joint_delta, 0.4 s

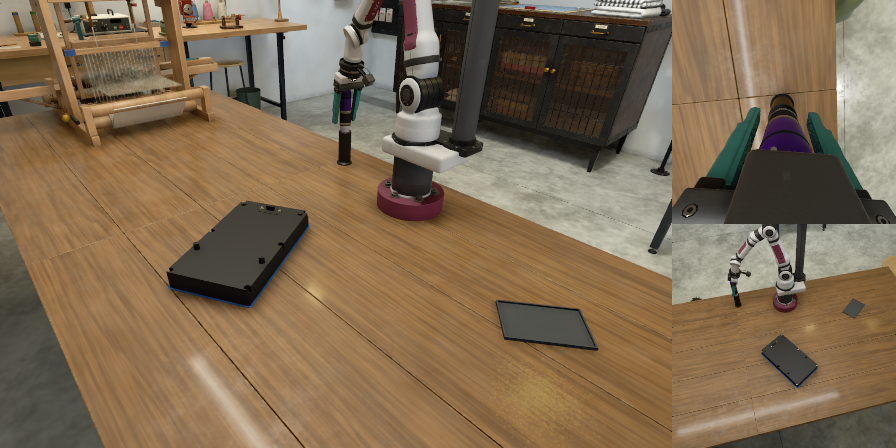R joints 100 10 131 -8 31 -8, -60 -325 143, -4 -20 -98, -98 18 0, 52. Camera 803 615 538, -57 -64 -52, -75 66 1

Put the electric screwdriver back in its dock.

R500489506499503500500
